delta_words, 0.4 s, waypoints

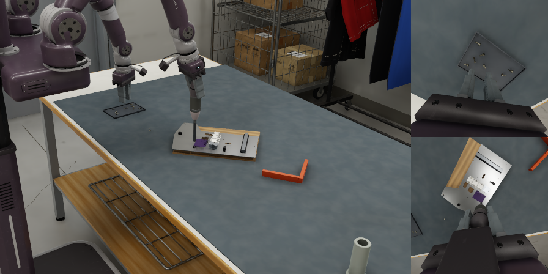R -14 620 1562, 22 97 13, 54 0 -84, 36. L -317 799 1926, -2 100 7, -47 6 -88, 24. Base. Camera 845, 1 45 89, 100 -2 0

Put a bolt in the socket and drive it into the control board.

R up 1 close 9 L left 9 up 3 near 11 tipnear 3 ccw 26 tipleft 1 B500500500
